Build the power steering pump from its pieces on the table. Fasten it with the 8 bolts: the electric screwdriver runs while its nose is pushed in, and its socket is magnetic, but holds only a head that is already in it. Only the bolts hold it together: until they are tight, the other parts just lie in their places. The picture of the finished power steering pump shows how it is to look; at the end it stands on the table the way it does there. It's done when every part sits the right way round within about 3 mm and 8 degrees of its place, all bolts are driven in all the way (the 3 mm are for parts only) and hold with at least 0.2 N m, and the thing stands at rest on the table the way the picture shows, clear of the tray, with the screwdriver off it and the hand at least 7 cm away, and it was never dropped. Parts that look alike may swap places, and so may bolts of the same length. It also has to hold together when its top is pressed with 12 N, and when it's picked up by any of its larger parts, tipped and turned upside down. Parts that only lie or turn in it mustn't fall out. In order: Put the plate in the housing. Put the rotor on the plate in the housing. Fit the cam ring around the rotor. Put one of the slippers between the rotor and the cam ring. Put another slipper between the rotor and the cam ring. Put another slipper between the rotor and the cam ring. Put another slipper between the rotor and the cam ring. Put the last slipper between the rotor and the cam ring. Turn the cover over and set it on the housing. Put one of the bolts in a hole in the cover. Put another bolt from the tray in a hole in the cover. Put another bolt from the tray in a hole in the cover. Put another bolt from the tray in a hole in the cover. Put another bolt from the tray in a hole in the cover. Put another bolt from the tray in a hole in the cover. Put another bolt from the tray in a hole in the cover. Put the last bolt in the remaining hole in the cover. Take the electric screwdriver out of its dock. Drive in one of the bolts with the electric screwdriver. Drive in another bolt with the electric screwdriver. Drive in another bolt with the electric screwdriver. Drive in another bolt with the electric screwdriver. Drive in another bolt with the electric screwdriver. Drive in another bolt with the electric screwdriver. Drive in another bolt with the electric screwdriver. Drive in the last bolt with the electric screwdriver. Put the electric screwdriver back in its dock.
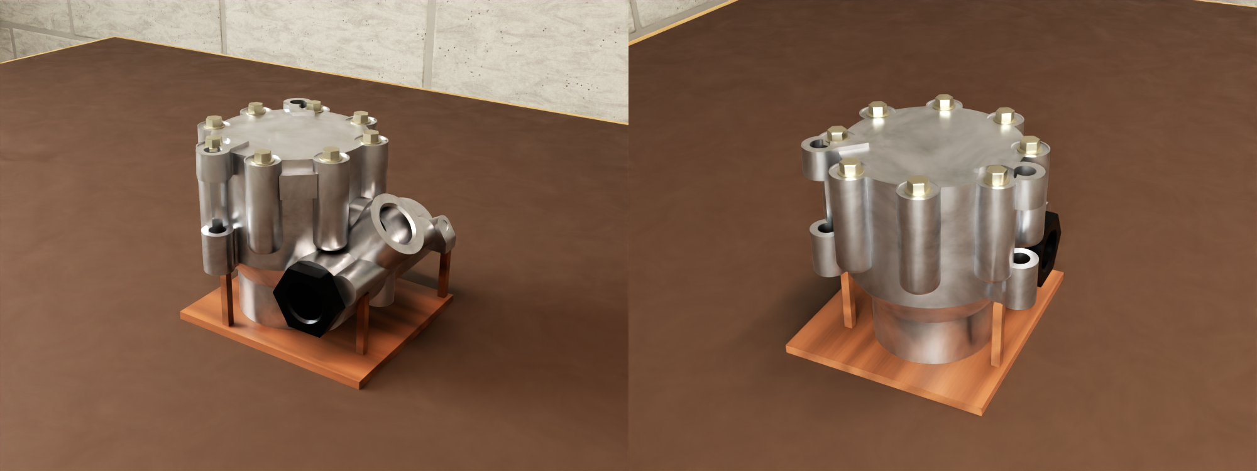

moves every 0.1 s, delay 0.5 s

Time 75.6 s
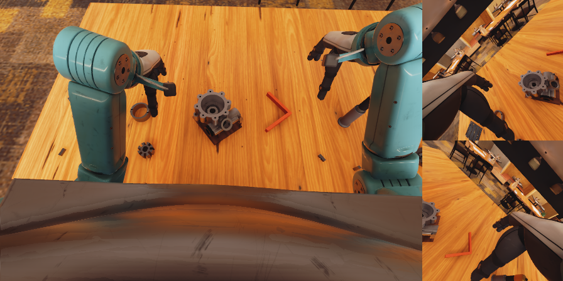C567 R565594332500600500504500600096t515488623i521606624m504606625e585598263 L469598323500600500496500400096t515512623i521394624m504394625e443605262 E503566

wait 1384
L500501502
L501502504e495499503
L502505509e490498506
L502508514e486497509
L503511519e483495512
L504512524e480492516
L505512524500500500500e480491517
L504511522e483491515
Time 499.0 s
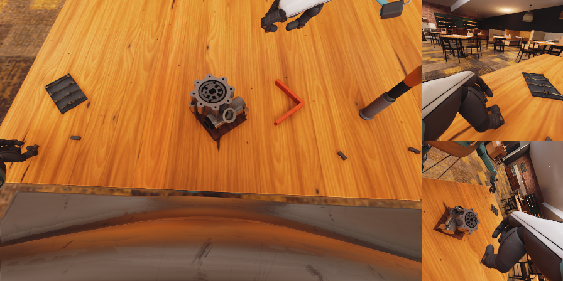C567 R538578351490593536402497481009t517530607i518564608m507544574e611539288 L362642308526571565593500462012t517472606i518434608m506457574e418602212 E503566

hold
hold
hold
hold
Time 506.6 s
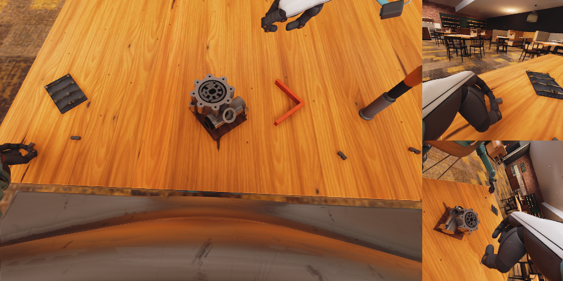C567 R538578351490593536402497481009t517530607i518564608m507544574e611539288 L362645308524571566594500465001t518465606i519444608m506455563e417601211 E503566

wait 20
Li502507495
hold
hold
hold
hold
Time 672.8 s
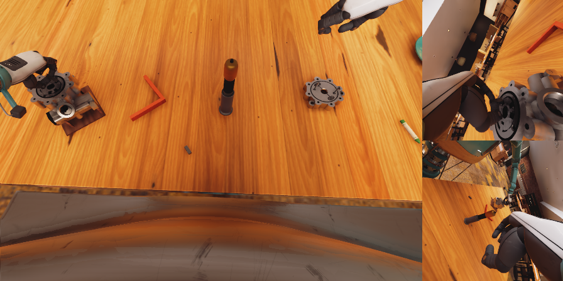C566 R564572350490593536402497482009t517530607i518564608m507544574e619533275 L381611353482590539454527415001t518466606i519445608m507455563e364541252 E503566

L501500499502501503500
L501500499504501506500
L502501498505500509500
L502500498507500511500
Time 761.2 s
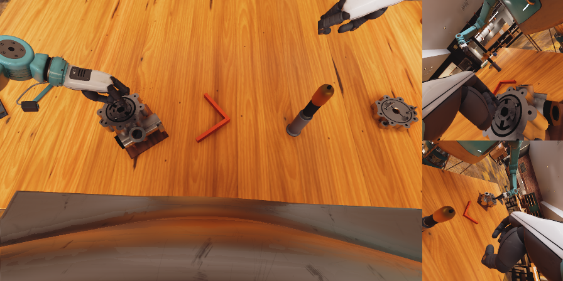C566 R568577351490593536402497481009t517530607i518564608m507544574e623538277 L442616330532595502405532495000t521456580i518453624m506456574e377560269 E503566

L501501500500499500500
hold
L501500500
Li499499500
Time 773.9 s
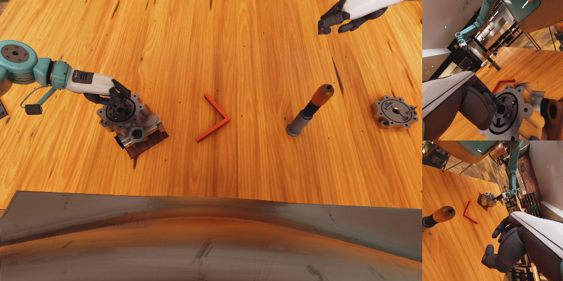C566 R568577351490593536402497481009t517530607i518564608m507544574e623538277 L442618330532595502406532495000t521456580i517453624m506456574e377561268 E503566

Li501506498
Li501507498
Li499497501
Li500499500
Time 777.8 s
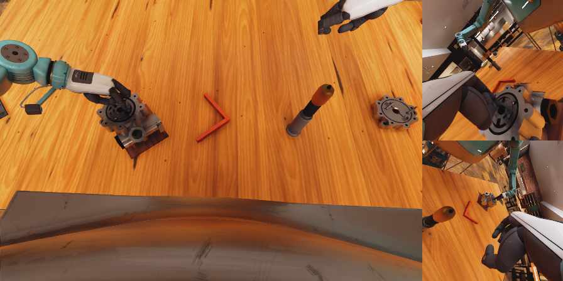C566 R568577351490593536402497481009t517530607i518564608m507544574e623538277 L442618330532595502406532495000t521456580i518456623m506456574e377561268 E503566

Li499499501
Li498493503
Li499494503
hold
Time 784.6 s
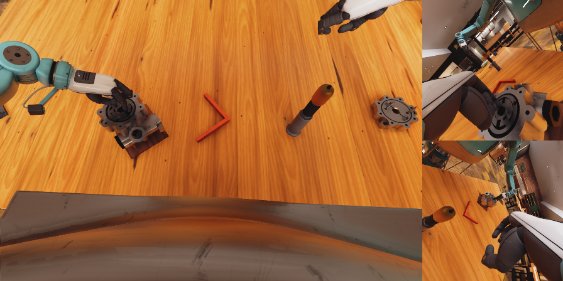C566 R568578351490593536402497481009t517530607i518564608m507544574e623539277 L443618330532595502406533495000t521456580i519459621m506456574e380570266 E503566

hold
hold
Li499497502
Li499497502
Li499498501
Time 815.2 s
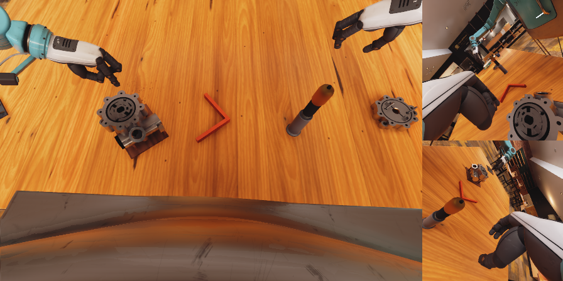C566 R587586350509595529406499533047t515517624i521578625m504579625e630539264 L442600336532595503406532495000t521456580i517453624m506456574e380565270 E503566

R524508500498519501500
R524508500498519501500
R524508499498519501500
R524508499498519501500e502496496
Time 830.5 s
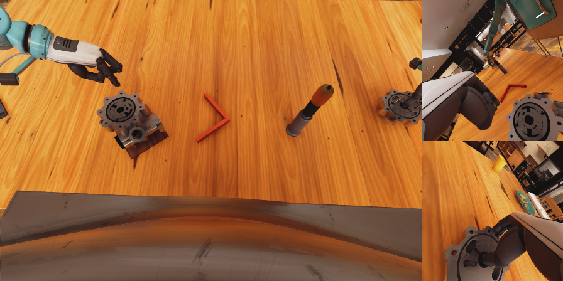C566 R662636345493599490583511554041t515518624i521572625m505577625e622555273 L442601336532595502406532495000t521456580i517453624m506456574e380565270 E503566

Lt498527486i504487489
Lt500510492
Lt500503496m500496498
Li500499500
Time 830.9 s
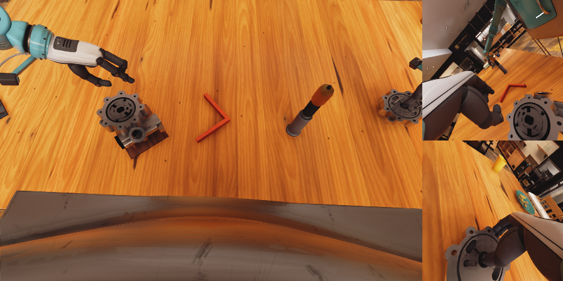C566 R662636345493599490583511554041t515518624i521572625m505577625e622555273 L442601336532595502405532495051t517481619i516400626m504430610e380565270 E503566

hold
hold
hold
hold
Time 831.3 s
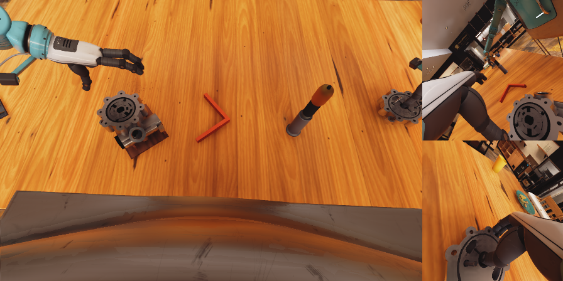C566 R662636345493599490583511554041t515518624i521572625m505577625e622555273 L442601336532595502406532495096t514535608i521371607m504371609e380565270 E503566

R499494499500500502500
R497489499501499503500
R496481499502498504500
R493474500504497505500
R490464499505496507500 L501499500499500499500
R486456499507494509500e518476475 L503498500498499498500t500500501i500501501m500500501
R483451499507493511500 L507495501496498497500t500499501
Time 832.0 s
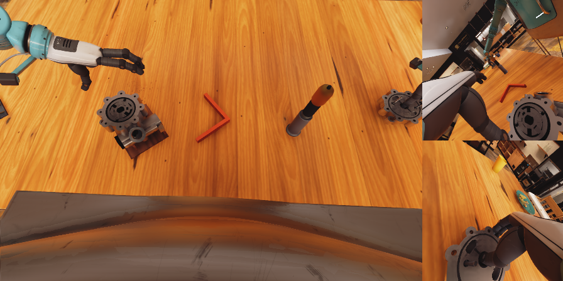C566 R661636345493599491583511554041t515518624i521572625m505577625e622555272 L442601336532595502406532495096t515536606i521370607m504370608e380565270 E503566

R480450499507493512500 L511493501493497495500t500495504i500504503m500502501
R476450500507493512500 L517490502491496493500t500490507i500507505m500505502
R472452500508493512500m498489498 L521488502489495491500t500489507i500508504m500506502
R468455500507493513500t503528493 L524487503487494489500t500492505i500506503m500504502
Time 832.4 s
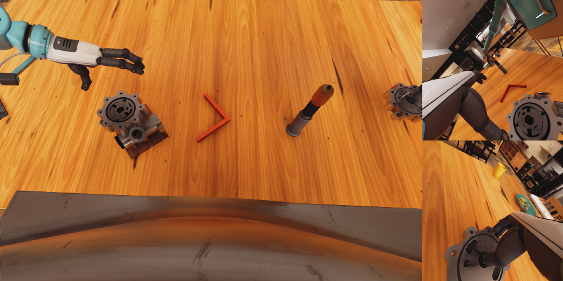C566 R654626345487599496580513558041t515518624i521572625m505577625e623549266 L438600338533595502406533495096t515536606i521370607m504370608e375565273 E503566

R466458500507493513500 L525488503486493488500t500505497i500496498m500499501
R463461501507493513500m499488497 L526489503487493488500t500508495m500497500e508507505
R460465501506493513500 L527489502487493488500
R457468501505493513500t504527493 L528490502487493487500
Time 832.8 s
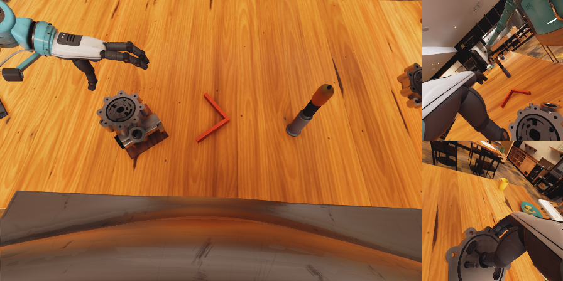C566 R646606345472596505572517567041t514518624i521572625m505577625e628541256 L443597338539592495408538488096t515532610i521374610m504372609e377566275 E503566

R455472501505493513500 L528491502488493487500
R453476501505492513500t505528493 L528492502488493486500
R451479501505493514500 L528493502489493486500
R450483502505493514500 L528495502489494486500
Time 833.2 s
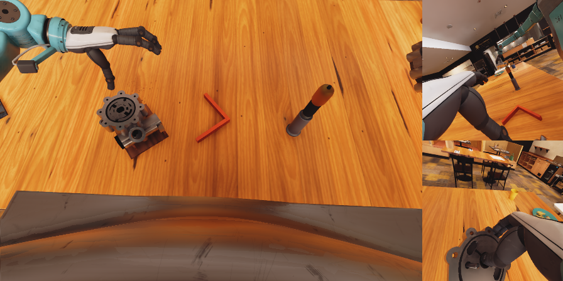C566 R631589346456589512562520576041t513518624i520572625m504578626e630537248 L454592339554582482417548471096t515530611i521375611m504373611e381569278 E503566

R449486502504493514500t506528493 L528495502489494486500
R449489502503493514500 L528496502489493485500e515518496
R448491503503493514500 L529495501490493485500
R448495502503493513500t507528493e497503513 L530496501490493485500
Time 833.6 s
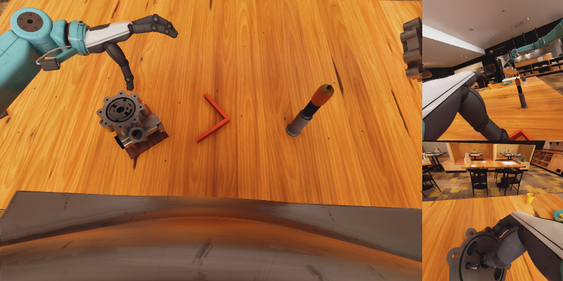C566 R612578347440579513549523584041t513518624i520572625m504578626e631535246 L467587339571566474431556454096t515533609i521373610m504372611e385575279 E503566

R447497501503493513500 L530497501491493485500
R448499501503493514500 L530498501491493484500
R448503501502493514500 L530499500491493484500
R449505502502493514500 L531499500491493484500
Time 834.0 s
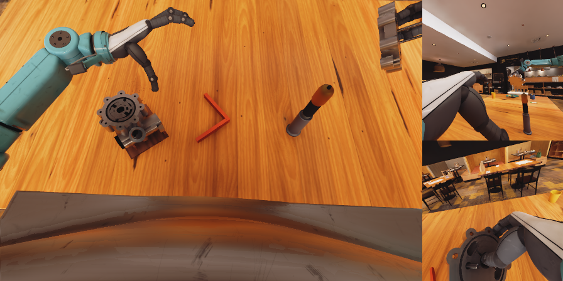C566 R590572348425565512536525590041t512518624i520572625m504578626e631536248 L479584340585545472448559439096t515533609i521373610m504372611e392582278 E503566

R448507502501493514500t508527493e490516524 L531499500492493485500e536523487
R449509502501493513500 L530499500493493486500
R450511502501493513500 L528500499494494487500
R456512501500494512500 L525499498496495489500e541514485
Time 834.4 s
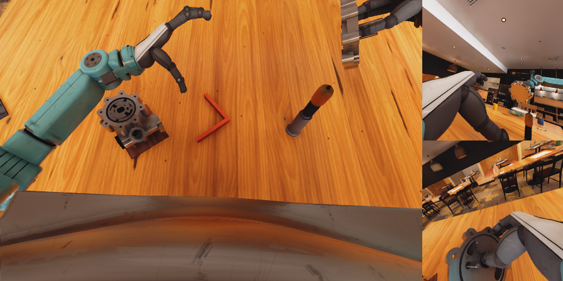C567 R570573342413549505520526595041t513519624i520572625m504578626e633541248 L495584333595522477469559426096t515533609i521373610m504372611e406594266 E503566

R465511501500496510500 L521499498497497492500
R475508501500497507500 L515498498498498496500
R483506501499498505500 L510499499499499498500
R491503500499499503500t508528492i501485497
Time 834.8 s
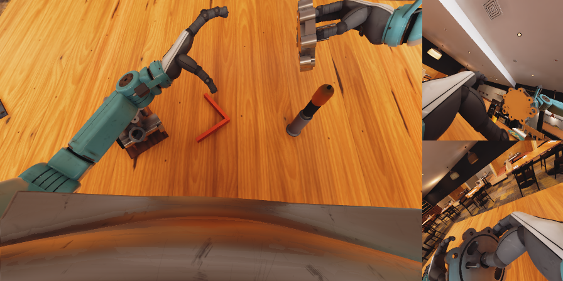C566 R550573348405531497506525597041t513519624i520572625m504578626e630546263 L510581339599498485488554417096t515533609i521373610m504372611e422601267 E503566

R497501500t509528492
L500500499
Ri500484496
R500499499
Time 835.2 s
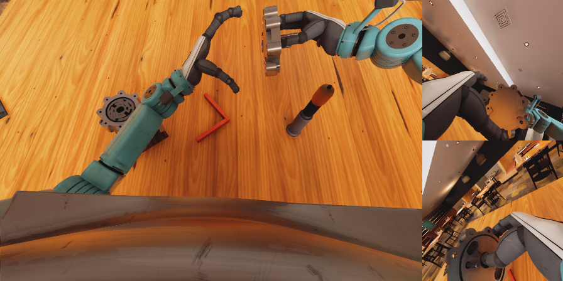C566 R530577350402518492496524597041t513519624i520572625m504577626e618557271 L514579341598485490499550414096t515533609i521373610m504372611e431605265 E503566

Rt507527493
Ri501483496
hold
hold
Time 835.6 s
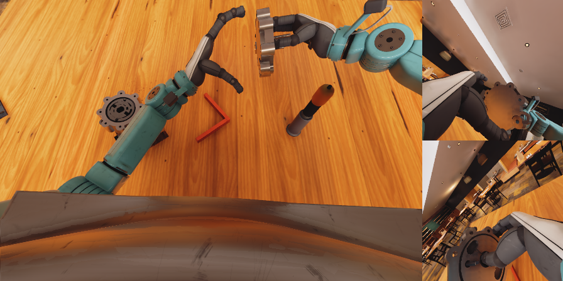C566 R527578350402515491494524597041t514519624i521573625m504578626e617560272 L516579340598484490499550414096t515533609i521373610m504372611e432605265 E503566

hold
Rm498487497
hold
hold
Rm499488497
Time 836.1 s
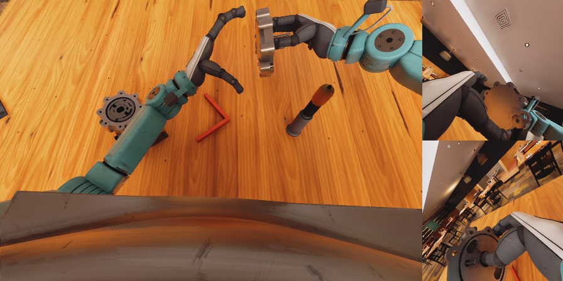C566 R527578350402515491494524597041t514519624i521573625m504578626e617559272 L516579340598484490499550414096t515533609i521373610m504372611e432605265 E503566

Rt508527492
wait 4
Rt507527493
hold
hold
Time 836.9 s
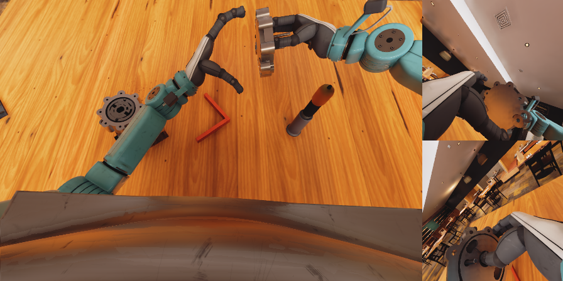C566 R527578350402515491494524597041t515519624i520572625m504578626e617559272 L516579340598484490499550414096t515533609i521373610m504372611e432605265 E503566

hold
hold
Rt506527493
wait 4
L501499500
L503500500500499499500
L507500499500498498500
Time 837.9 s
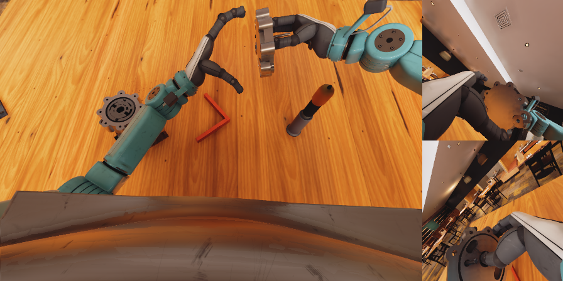C566 R527578350402515491494524597041t515519624i520572625m504578626e617559272 L516579340598484490499550414096t515533609i521373610m504372611e432605265 E503566

L511500498500497498500
L515500497501497498500
L516499498501498498500
L517498499500498498500
L516497499500499499500e510498502
L514497498
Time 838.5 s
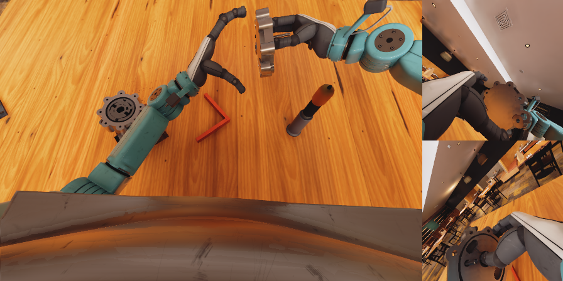C566 R527578350402515491494524597041t515519624i520572625m504578626e617559272 L517579340598483491501550414096t515533609i521373610m504372611e434605264 E503566

L510497499e500498506
L507498499
hold
hold
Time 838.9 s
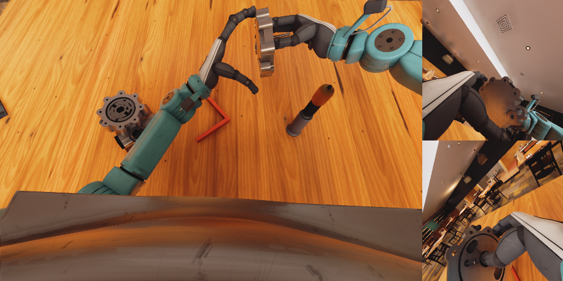C566 R527578350402515491494524597041t515519624i520572625m504578626e617559272 L524579340598480495506551414096t515533609i521373610m504372611e442606262 E503566

R500499500499500499500 Lt500499502i500501501m500502502
R500499500 Lt500493506m500508506
Lt500489508m500512509
Lt500489507m500513509
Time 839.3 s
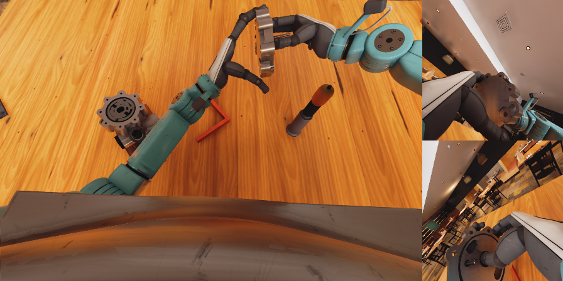C566 R532579349402515490494524597041t514519624i520572625m504578626e622560271 L533578338598480495506551414096t515533609i521373610m504372611e448605262 E503566

Rt508527493i501484496 Lm500499498
Lt500496502
Lt500497501
Lt500497502
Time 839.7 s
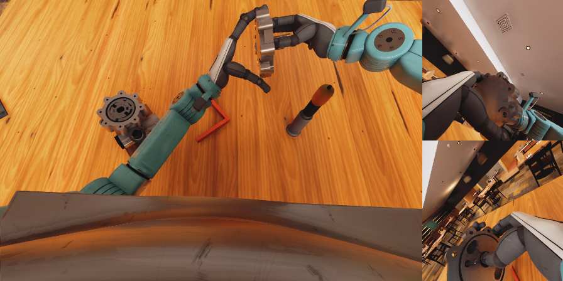C566 R527579350402516491495524597041t514519624i520572625m504578626e617559272 L528578339598480495506551414096t515531611i521373610m504375613e443605264 E503566

Lt500495503
Lm499500500
Lt500496502
Lt500495502m499500500
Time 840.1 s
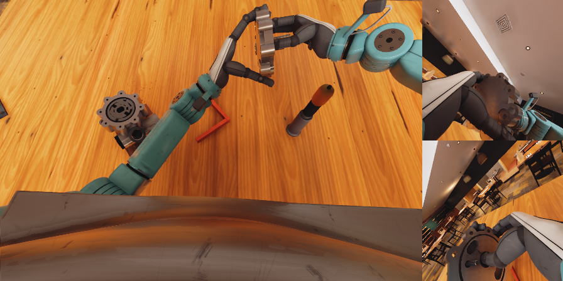C566 R527579350402516491495524597041t514519624i521572625m504578626e617559272 L528578339598480495506551414096t515520619i521373610m505379616e443605264 E503566

Lt500494502
hold
Lt500494502i500506503m500502501
L500500500t500485503i500512506m500506502
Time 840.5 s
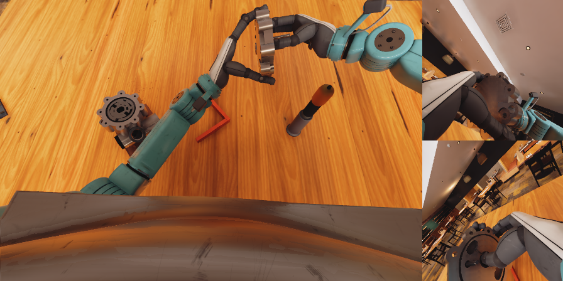C566 R527579350402516490495524597041t514519624i521572625m504578626e617559272 L528578339598480495506551414096t515516621i521373610m505377614e443605264 E503566

Rt508527492 Lt501475504i500516508m500510503
Lt500475503m499510503
Rm499487496 Lm498510503
Ri500484496 Lt499481503
Rt509527493 Lm497510503
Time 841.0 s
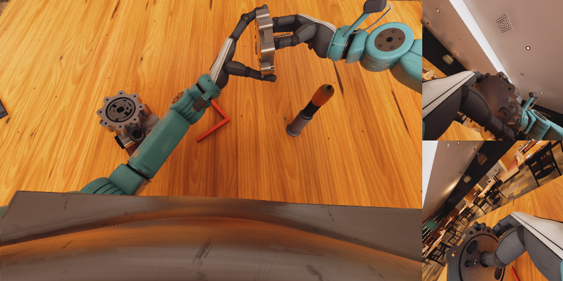C566 R527579350402516490495524597041t514519624i521572625m504578626e617559272 L528578339598480495506551414096t515510623i521374611m504376614e443605264 E503566

Li502510504
Li503509504
Lt499481502m497509502
Lt499480502
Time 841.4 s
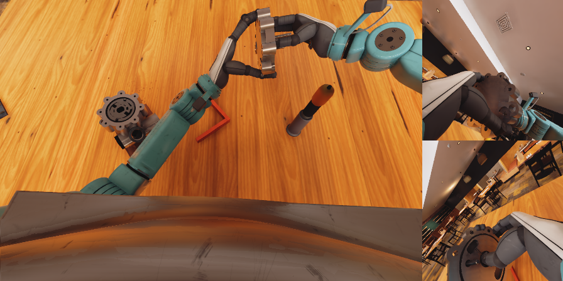C566 R527578350402516491495524597041t514519624i521572625m504578626e617559272 L528578339598480495506551414096t515503624i519380614m506379615e443605264 E503566

hold
Rt508527493 Lt499483502
Li504508504
Lm496509503
hold
Lt498483502m496510503
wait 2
Li504507504
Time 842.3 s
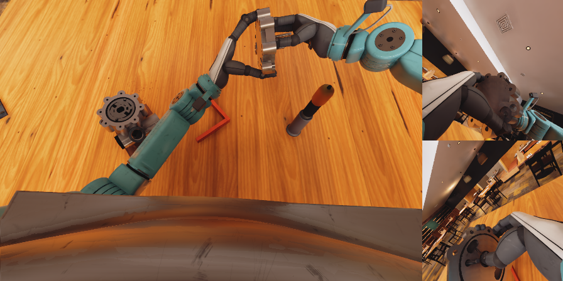C566 R527578350402516490494524597041t515519624i520572625m503578626e617559272 L528578339598480495506551414096t515502625i520381614m506380615e443605264 E503566

R499500500500500500500t505516497i501490498m499492498
Rt501503500i500498500m500499500 Li505507504m495510503
R500500499t500499500i500501500m500501500
Rt500499500i500502500m500501500 Lt500483502
Rt501498500i500502500m500501500 Li504507503
Rt502497500i500502500m500502500 Lt502483502
Rt503495500i501502500m500503500
Rm499503499 Lm495511503
Rt504494500i501501499m500500499
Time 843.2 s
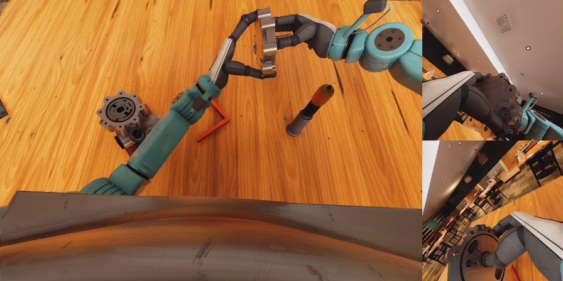C566 R527578350402515490494524597043t513518624i520574626m504579626e617560272 L528578339598480495506551414096t513502625i520381614m506380615e443605264 E503566

Rm500498500 Lt502482503
Rt505494501m500497501
R501500499m500498500 Li504505502
R504499499t506494501i500500501 Lt501480502i504504502
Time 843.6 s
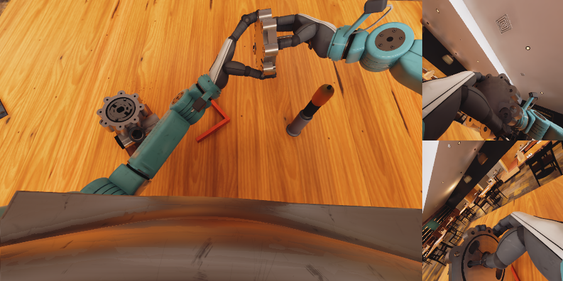C566 R527578350402515490494524597046t512518623i520577626m504582626e617560272 L528578339598480495506551414096t513502625i521382615m505380615e443605264 E503566

R507498499t506493501 Lm495510503
R512496500t506493500
R517495500t506493500 Lt499483502
R521494500t507494500i499498500 Lm496510503
R523494499t506497501i500499500m501498500
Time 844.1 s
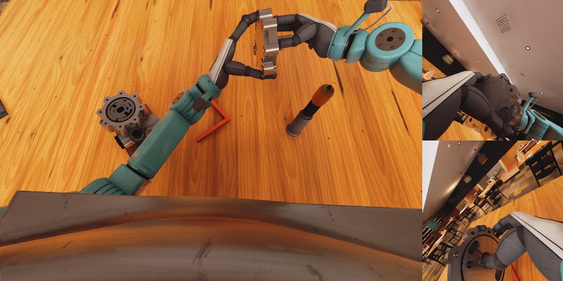C566 R528578350402515490494524597048t513516624i521578625m503580626e617560272 L528578339598480495506551414096t515504625i521382614m505380616e443605264 E503566

R522496499t499505500i501498499 Lt503484502i505504502
R517497500t497511500i501496499m500497499
R510499500t497513499i500495499m500497499
Rt498501500i500503500m500501500 Lt503483502
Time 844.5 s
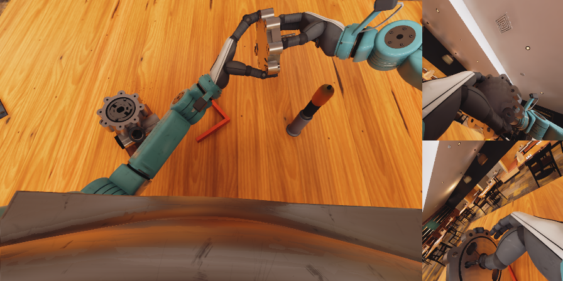C566 R532577351402516490494524597051t514513624i521579626m503580626e618559270 L529578339598480495506551414096t516501625i520382615m504380616e443605264 E503566

hold
hold
hold
hold
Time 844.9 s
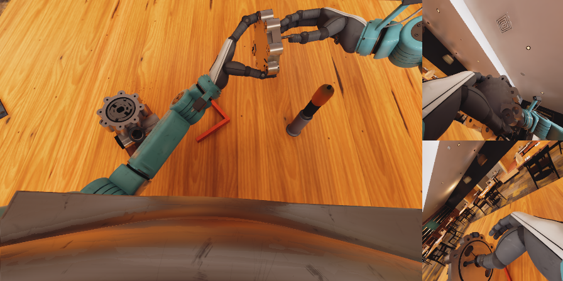C566 R545575349402516490494524597047t517514624i521575625m504578625e625559265 L533579338598480496506551414096t513501625i520382615m504381616e448605262 E503566

Li505503502
hold
hold
hold
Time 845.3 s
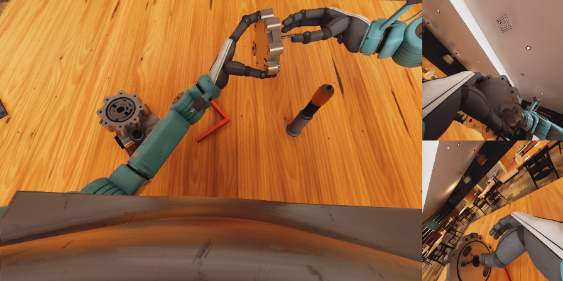C566 R542575350402516490494524597047t515516624i521578625m504579625e621558266 L528578339598480495506551414096t513501625i520382615m504381616e443605264 E503566

Lt503483502
Lm496510502
hold
hold
Li506503501
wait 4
